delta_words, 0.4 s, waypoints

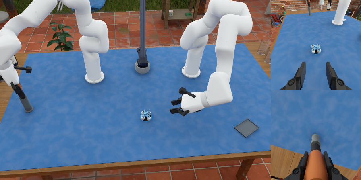R -625 857 874, 7 100 2, 42 -1 -91, 37. L 208 915 786, -82 54 18, 22 0 98, 50. Camera 1045, 0 71 70, 100 0 0

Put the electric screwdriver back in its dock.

R left 1 tipleft 1 open 23 L right 0
